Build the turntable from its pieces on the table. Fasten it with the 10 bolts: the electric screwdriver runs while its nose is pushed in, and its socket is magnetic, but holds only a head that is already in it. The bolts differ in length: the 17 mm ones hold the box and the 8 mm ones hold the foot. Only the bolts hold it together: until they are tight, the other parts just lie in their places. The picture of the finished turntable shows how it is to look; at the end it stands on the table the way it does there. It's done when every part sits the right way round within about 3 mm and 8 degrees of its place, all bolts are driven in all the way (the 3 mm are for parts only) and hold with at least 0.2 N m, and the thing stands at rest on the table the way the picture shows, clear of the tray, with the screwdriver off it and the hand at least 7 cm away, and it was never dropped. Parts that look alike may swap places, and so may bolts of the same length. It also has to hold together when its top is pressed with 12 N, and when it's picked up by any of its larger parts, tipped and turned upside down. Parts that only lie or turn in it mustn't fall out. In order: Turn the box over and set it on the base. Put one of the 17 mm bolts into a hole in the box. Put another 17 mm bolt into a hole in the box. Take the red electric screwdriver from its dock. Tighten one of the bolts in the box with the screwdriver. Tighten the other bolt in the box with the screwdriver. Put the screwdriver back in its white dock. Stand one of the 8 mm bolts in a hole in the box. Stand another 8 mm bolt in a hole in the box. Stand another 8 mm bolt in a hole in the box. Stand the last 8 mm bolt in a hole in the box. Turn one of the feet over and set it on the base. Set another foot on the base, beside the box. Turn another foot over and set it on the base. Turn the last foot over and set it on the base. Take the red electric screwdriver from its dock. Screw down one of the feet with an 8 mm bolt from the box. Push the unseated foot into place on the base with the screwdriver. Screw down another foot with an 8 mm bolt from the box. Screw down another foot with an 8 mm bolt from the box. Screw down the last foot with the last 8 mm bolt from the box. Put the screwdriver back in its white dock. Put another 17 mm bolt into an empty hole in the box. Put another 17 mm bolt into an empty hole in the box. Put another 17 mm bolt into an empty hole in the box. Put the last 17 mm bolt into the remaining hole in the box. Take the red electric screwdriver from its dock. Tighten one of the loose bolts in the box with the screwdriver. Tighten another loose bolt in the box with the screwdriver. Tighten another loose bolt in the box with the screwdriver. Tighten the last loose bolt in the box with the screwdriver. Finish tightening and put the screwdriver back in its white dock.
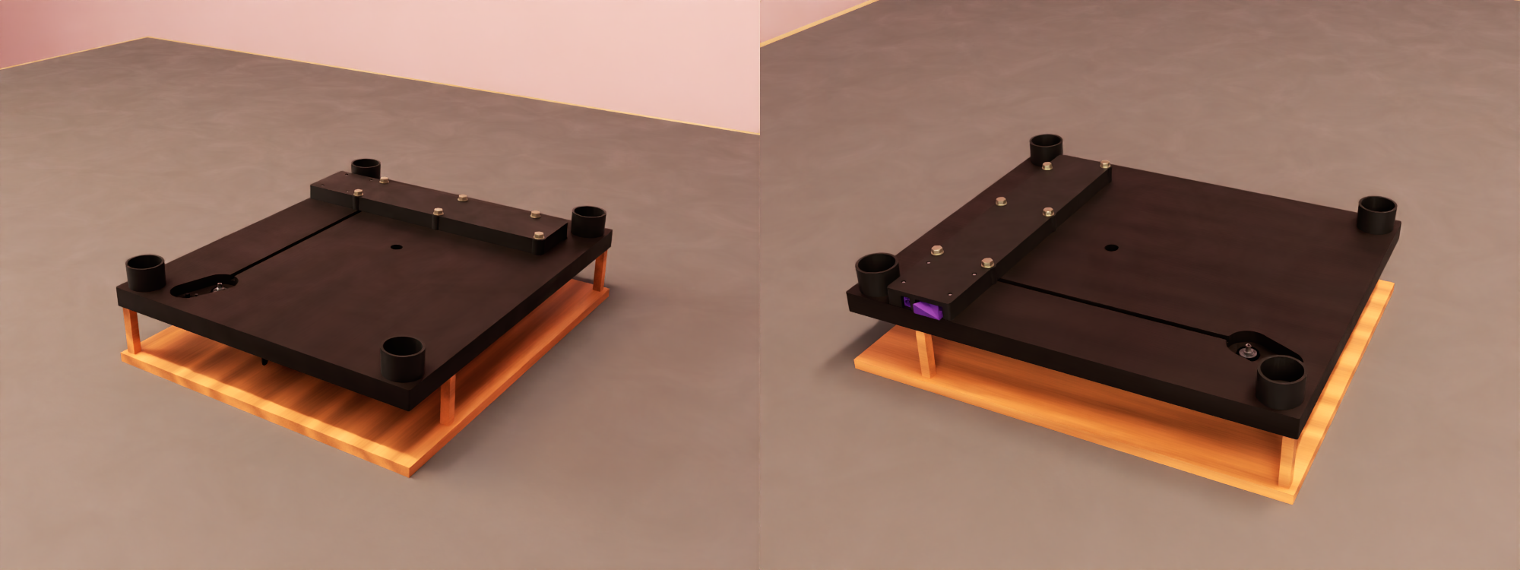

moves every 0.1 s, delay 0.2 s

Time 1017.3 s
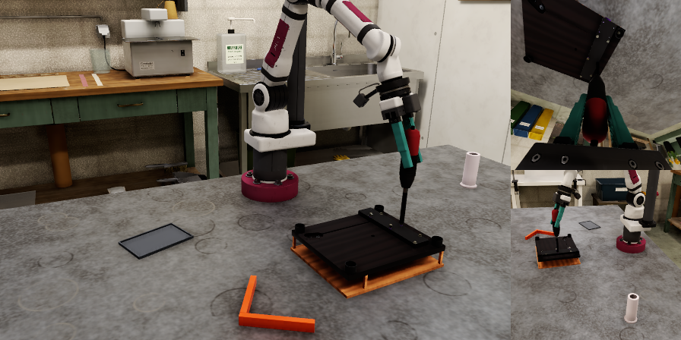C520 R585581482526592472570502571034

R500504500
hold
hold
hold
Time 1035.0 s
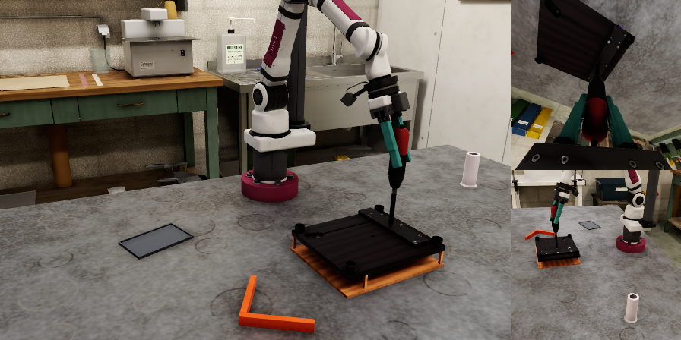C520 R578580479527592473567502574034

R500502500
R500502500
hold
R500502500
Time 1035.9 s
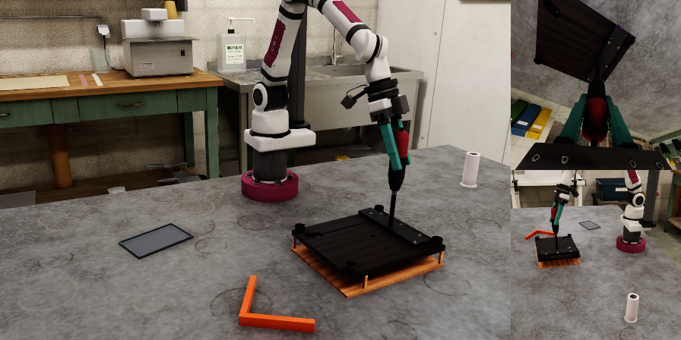C520 R578581479527592473567502574034

hold
hold
hold
hold
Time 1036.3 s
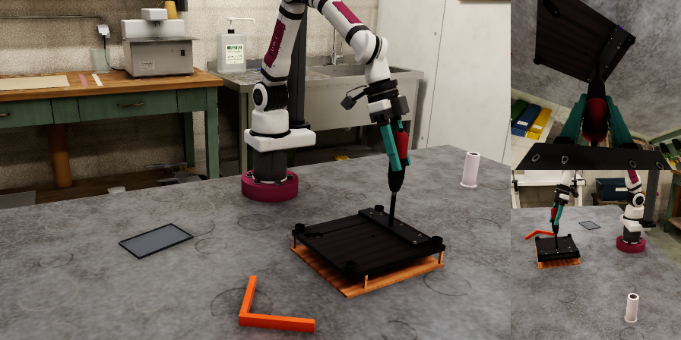C520 R578582479527592473567502574034

hold
R500504501
hold
hold
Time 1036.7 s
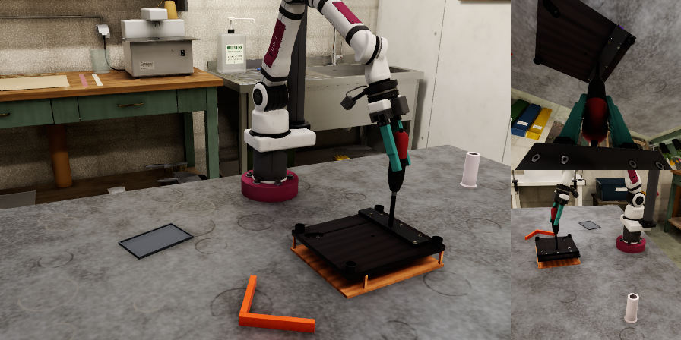C520 R578582479527592473567502574034

hold
hold
hold
hold
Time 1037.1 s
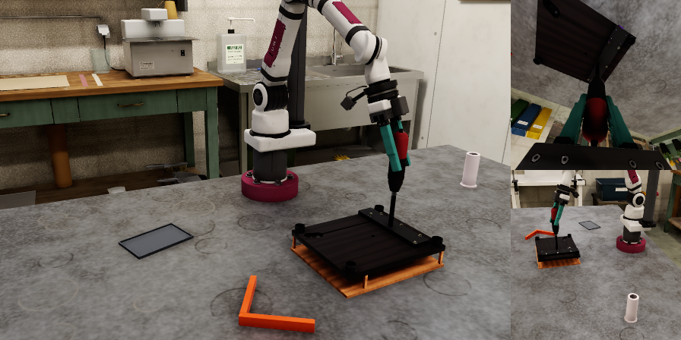C520 R578582479527592472567502574034

hold
R500504500
hold
hold
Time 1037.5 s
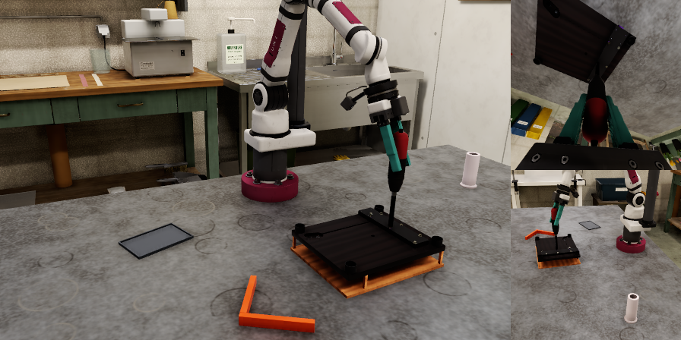C520 R578582479527592472567502574034

hold
hold
hold
hold
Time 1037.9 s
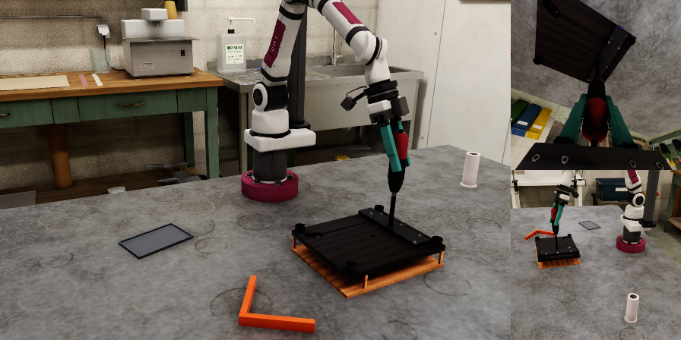C520 R578582479527592473567502574034

hold
R500504500
hold
hold
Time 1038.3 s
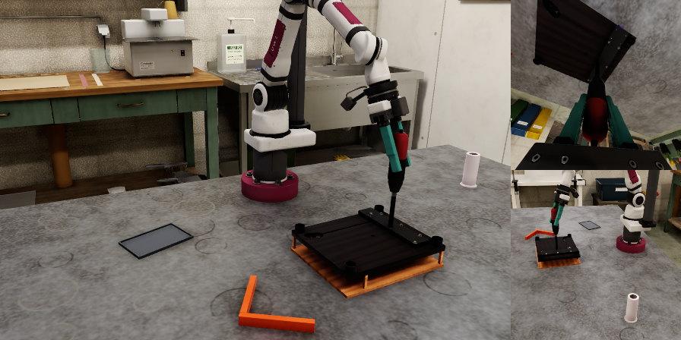C520 R578582479527592473567502574034

hold
hold
hold
hold
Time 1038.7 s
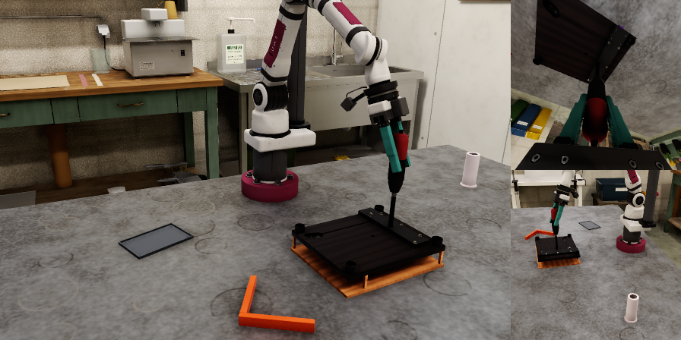C520 R578582479527592473567502574034

hold
R499504500
hold
hold
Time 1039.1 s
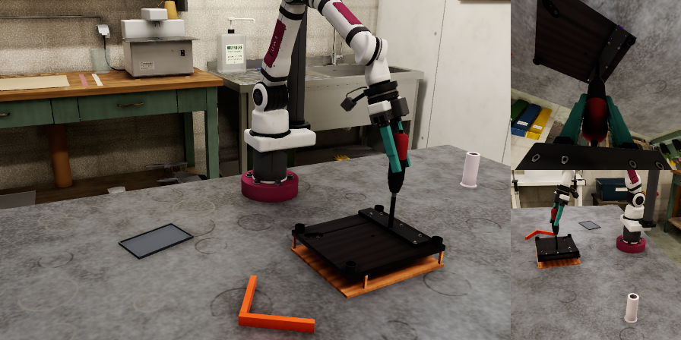C520 R578583479527592473567502574034

hold
R500504500
hold
hold
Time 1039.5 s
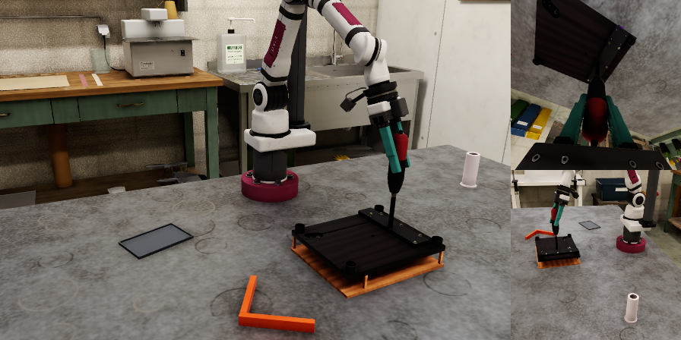C520 R578583479527592473567502574034

hold
hold
hold
hold
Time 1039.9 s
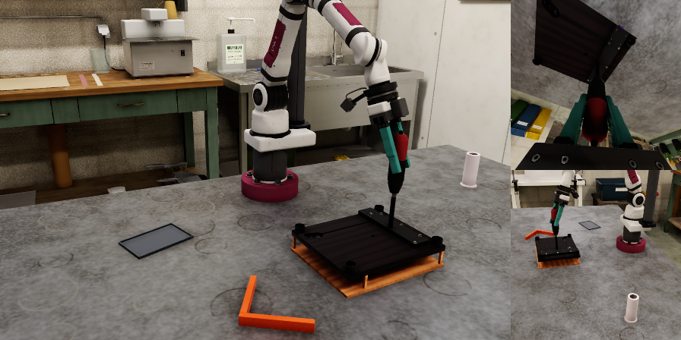C520 R578583479527592473567502574034

hold
R500504500
hold
hold
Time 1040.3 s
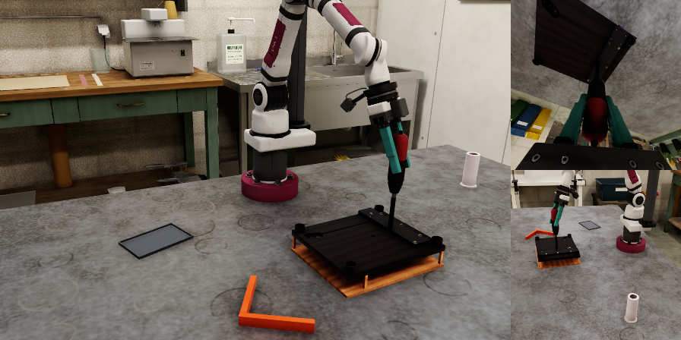C520 R578583479527592473567502574034

hold
hold
hold
R500504500
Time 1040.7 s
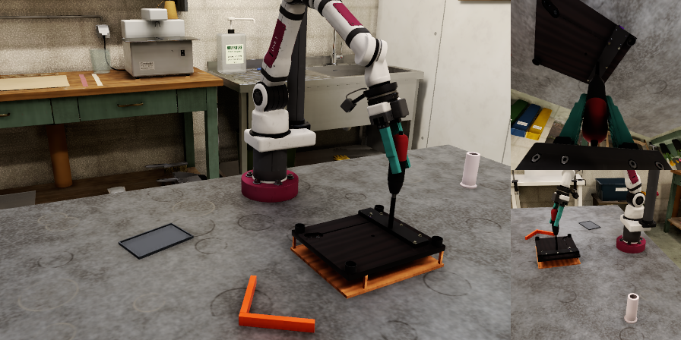C520 R578583479527592473567502574034

hold
hold
R499504500
hold
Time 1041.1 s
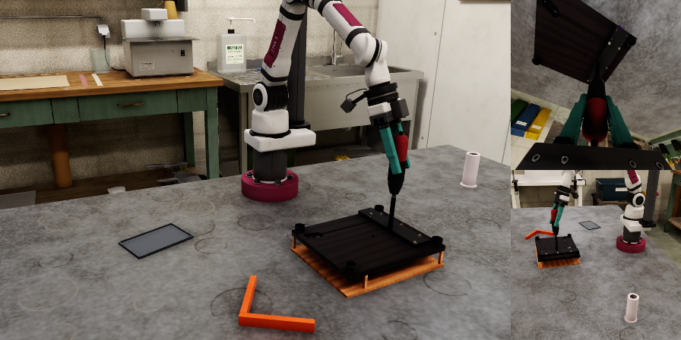C520 R578583479527592473567502575034

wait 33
R500503500
R500502500500499500500
R500500500500498500500
R500499501500497500500
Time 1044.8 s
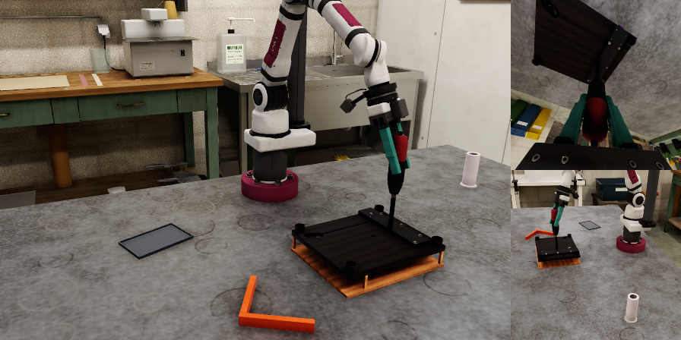C520 R578583479527592473567502574034

R500499501
R500498501500498500500
R500497500
R500496500
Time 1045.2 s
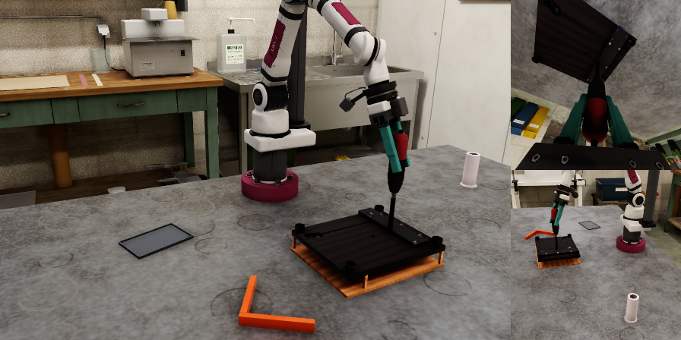C520 R578582479528592473565502576034

R500496500
R500497500
hold
hold
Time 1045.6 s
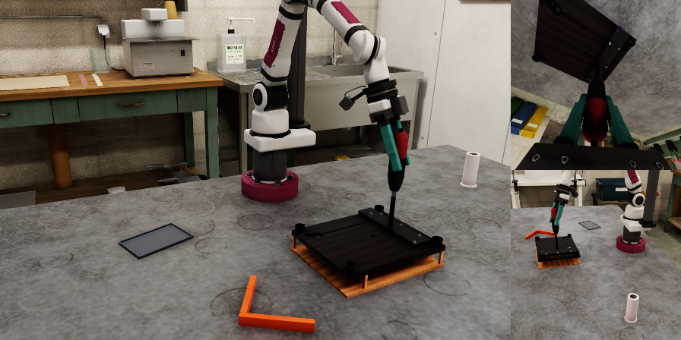C520 R578582479529592474564502577034

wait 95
R500496500
R499492500
R498489504
R495487510
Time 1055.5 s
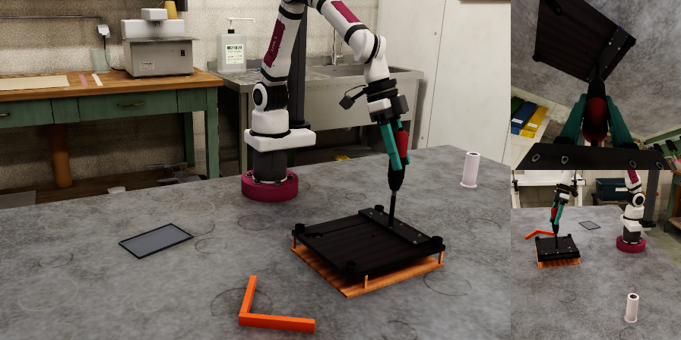C520 R578581479529592474564502577034

R491489518
R486493527
R486499528
R488503523
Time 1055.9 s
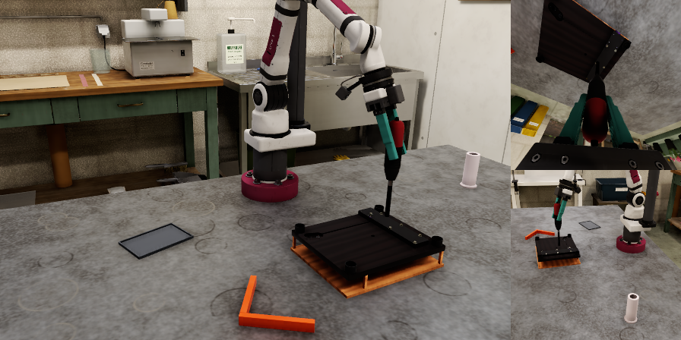C520 R576576484529592474564502577034

R492505515
R497505507
R499503502
hold
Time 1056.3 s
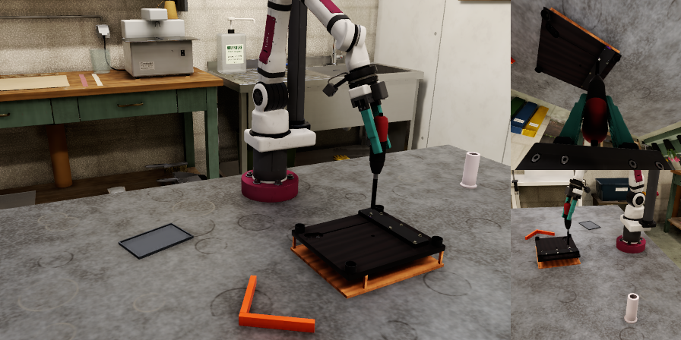C520 R571577493529592474564502577034

hold
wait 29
R500502501
R500505501
R500504501
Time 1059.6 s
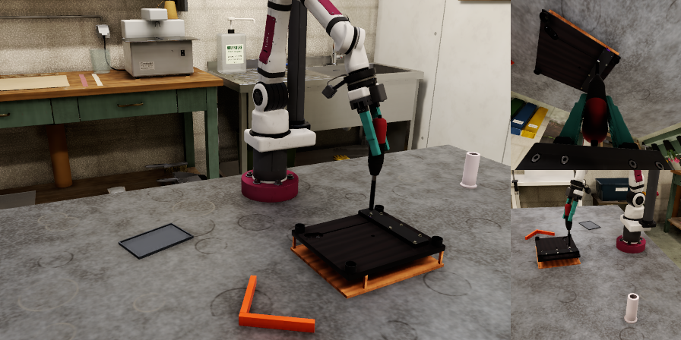C520 R571578494529592474564502577034

hold
R500500500
hold
hold
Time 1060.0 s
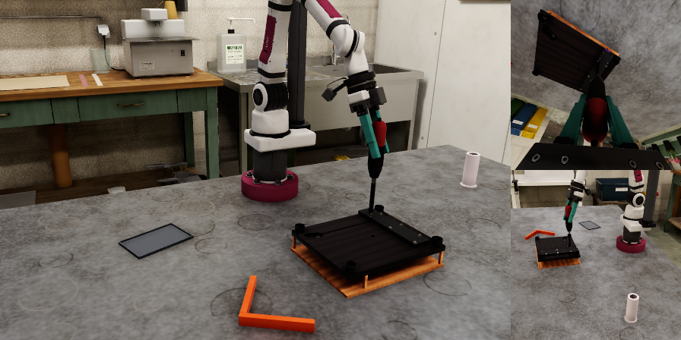C520 R571580494529592474564502577034

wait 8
R499500500
R499502500
R500502500
R500502500
R500503501
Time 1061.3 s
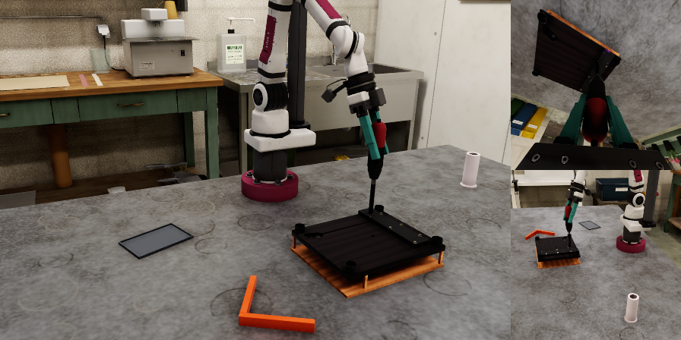C520 R571580494529592474564502577034

R500504501
hold
R500504500
R501504500
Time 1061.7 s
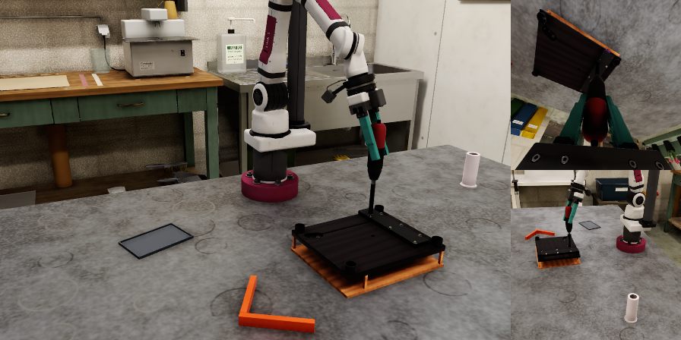C520 R571581494528592474564502577034

R500504500
R500504500
R499504500
hold
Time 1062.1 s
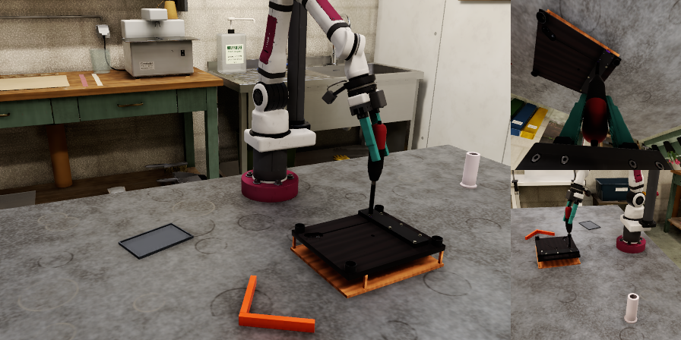C520 R571581494528592474564502577033

hold
hold
R499504500
hold
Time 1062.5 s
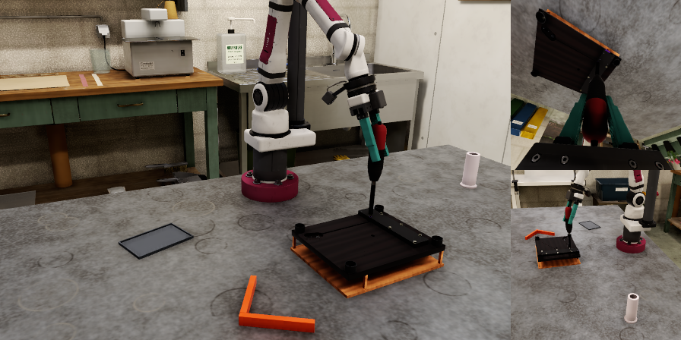C520 R571582494528592474564502577034

hold
hold
hold
R499503501
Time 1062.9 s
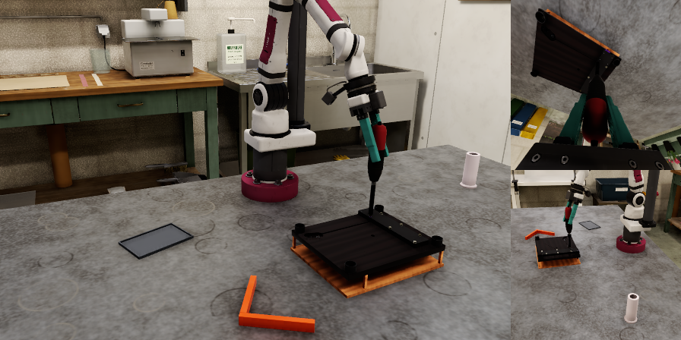C520 R571582494529592474564502577034

hold
hold
hold
R499503500
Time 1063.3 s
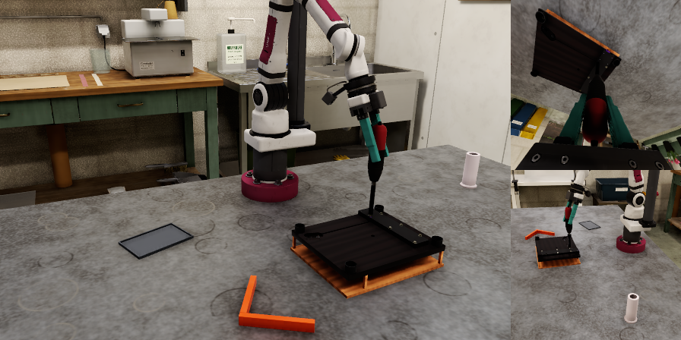C520 R571582494529592474564502577034

hold
hold
hold
hold
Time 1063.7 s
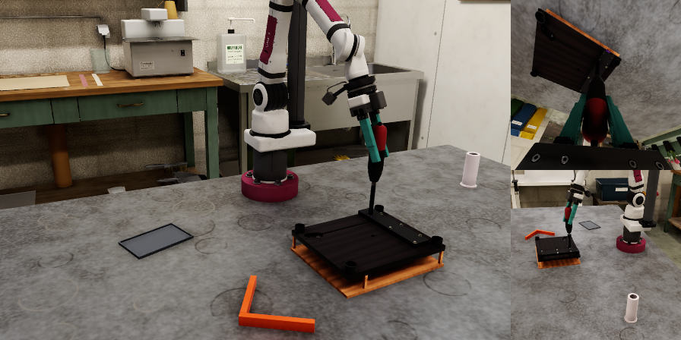C520 R571582494529592474564502577034

hold
R500504500
hold
hold
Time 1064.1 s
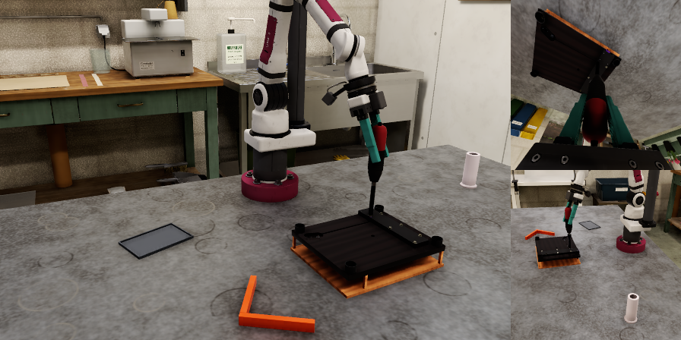C520 R571582494529592474564502577034

R499503501
hold
hold
hold
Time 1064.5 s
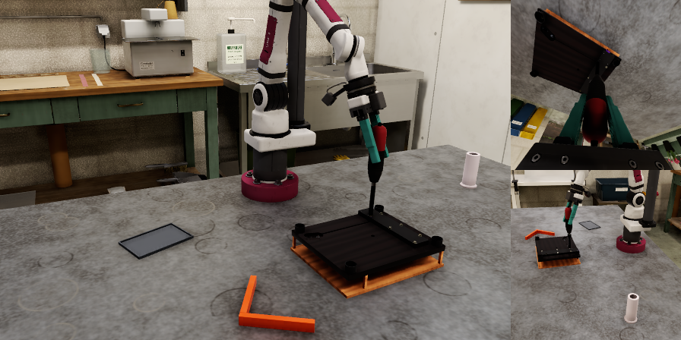C520 R571582494529592474564502577034

R500504500
hold
hold
hold
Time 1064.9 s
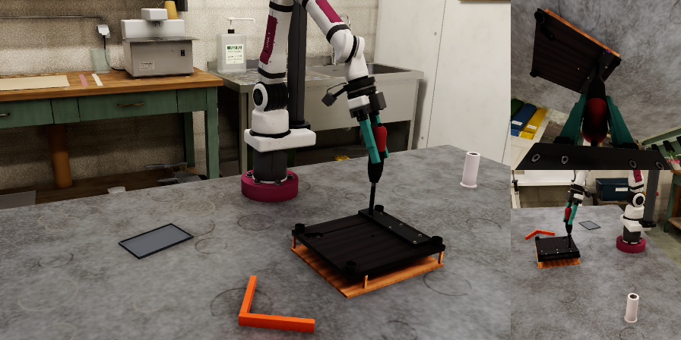C520 R571583494529592474564502577034

hold
hold
hold
hold
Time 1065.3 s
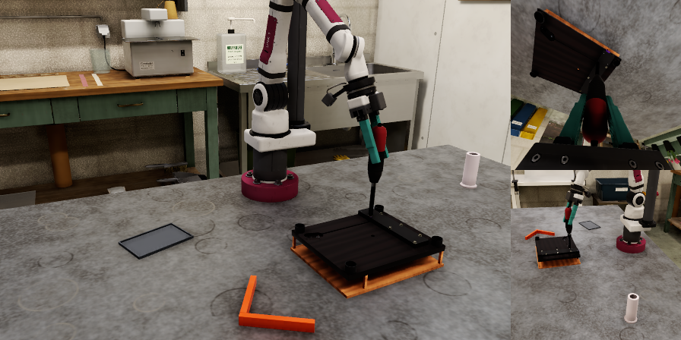C520 R571583494529592474564502577034

R500504500
hold
hold
hold
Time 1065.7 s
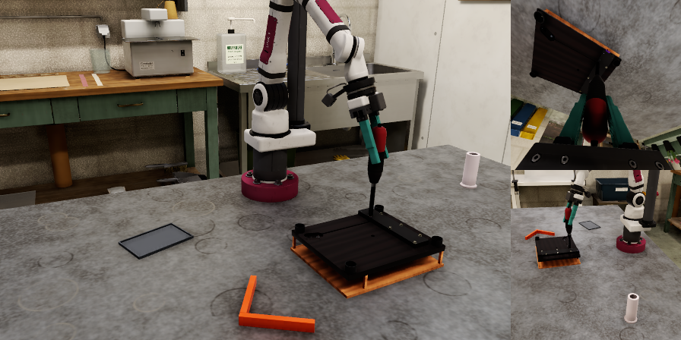C520 R571583494529592474564502577034

hold
R499504500
hold
hold
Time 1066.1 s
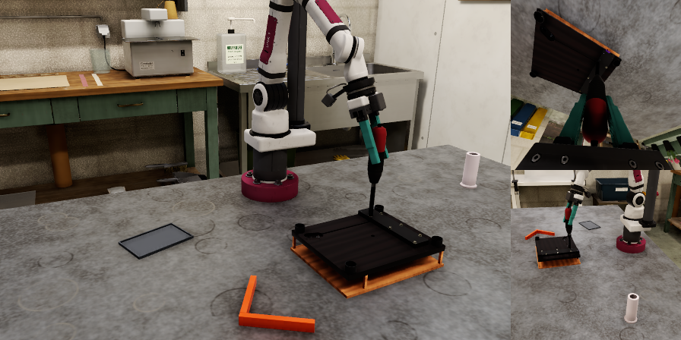C520 R571583494529592474564502577034

hold
hold
hold
hold
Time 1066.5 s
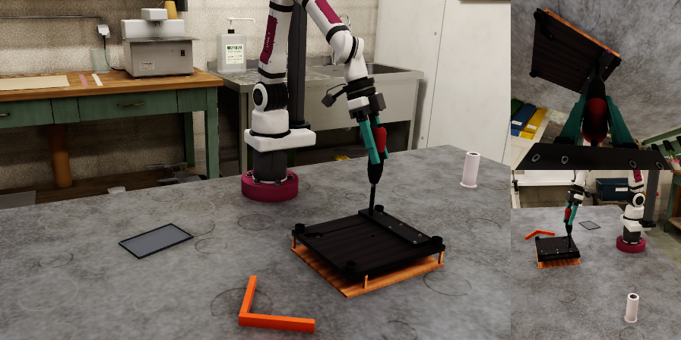C520 R571583494529592474564501577034

R500504500
hold
hold
hold
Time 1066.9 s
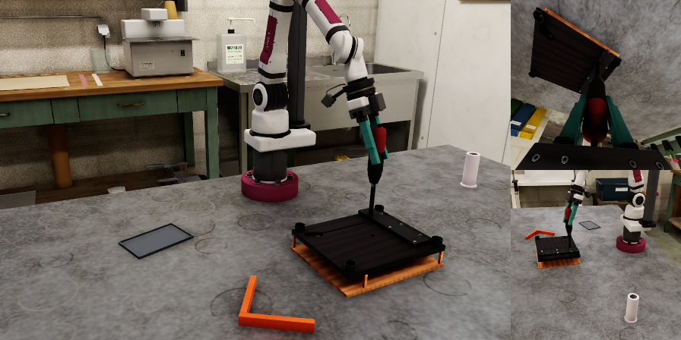C520 R571583494530592475563501578034

R500504501
hold
hold
hold
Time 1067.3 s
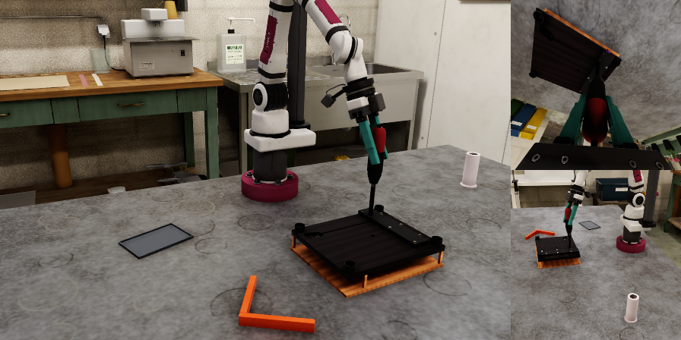C520 R571583494529592474564501577034

R500505501
R500504501
hold
hold
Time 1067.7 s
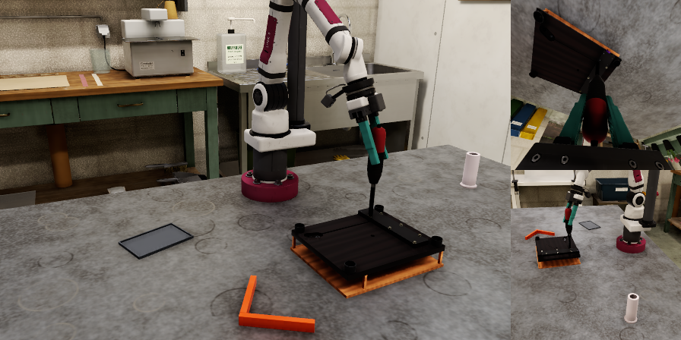C520 R571583494529592474564501577034

hold
hold
hold
hold
